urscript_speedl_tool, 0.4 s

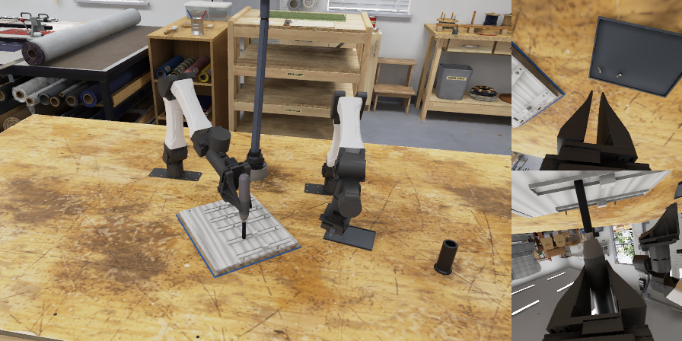R -19 664 974, 54 29 -79, 83 0 56, 31. L 244 748 981, -17 98 2, 91 17 -37, 15. Camera 798, 1 49 87, 100 -2 0

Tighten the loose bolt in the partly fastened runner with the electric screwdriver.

speedl(in_tool([0.001, 0.001, 0.000, -0.02, 0.01, -0.02]), a=5) # right
rq_move(165) # right
speedl(in_tool([0.064, 0.063, 0.014, -0.30, 0.16, 0.90]), a=5) # left
rq_move(195) # left
